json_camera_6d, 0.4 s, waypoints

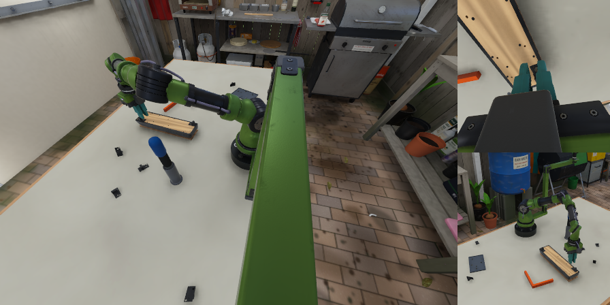R -402 -180 715, -4 60 80, -53 67 -52, 13. Camera 540, 0 -62 -78
{"arm": {"position": [-0.402, -0.180, 0.715], "rotation": [0.846, 0.448, -0.287, -0.531, 0.666, -0.524], "gripper": 0.013}}

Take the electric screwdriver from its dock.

{"arm": {"position": [-0.397, -0.179, 0.713], "rotation": [0.868, 0.420, -0.266, -0.495, 0.683, -0.537], "gripper": 0.053}}
